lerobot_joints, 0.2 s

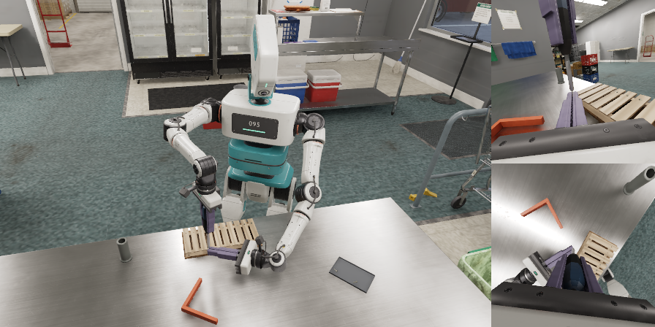R joints 98 8 -93 57 -82 92 89, 570 -50 197, 1 0 -100, -64 -77 0, 30. L joints 52 9 -56 28 -42 73 -110, 571 -40 68, 0 -99 -13, -100 0 0, 2. Torso joints 336. Base. Camera 1360 302 1035, -80 -22 -55, -28 96 3
{"right_j1.pos": 97.7, "right_j2.pos": 8.0, "right_j3.pos": -93.2, "right_j4.pos": 57.2, "right_j5.pos": -82.5, "right_j6.pos": 92.3, "right_j7.pos": 89.2, "right_grip.pos": 24, "left_j1.pos": 52.4, "left_j2.pos": 9.2, "left_j3.pos": -55.9, "left_j4.pos": 28.3, "left_j5.pos": -42.0, "left_j6.pos": 73.1, "left_j7.pos": -110.0, "left_grip.pos": 1, "t1.pos": 336.3, "forward.pos": 0.0, "left.pos": 0.0, "turn_left.pos": 0.0}

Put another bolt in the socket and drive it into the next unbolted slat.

{"right_j1.pos": 97.2, "right_j2.pos": 8.2, "right_j3.pos": -93.4, "right_j4.pos": 57.4, "right_j5.pos": -82.6, "right_j6.pos": 91.8, "right_j7.pos": 89.2, "right_grip.pos": 0, "left_j1.pos": 52.6, "left_j2.pos": 8.6, "left_j3.pos": -55.6, "left_j4.pos": 27.3, "left_j5.pos": -41.5, "left_j6.pos": 73.8, "left_j7.pos": -110.3, "left_grip.pos": 0, "t1.pos": 336.4, "forward.pos": 0.0, "left.pos": 0.1, "turn_left.pos": 0.0}
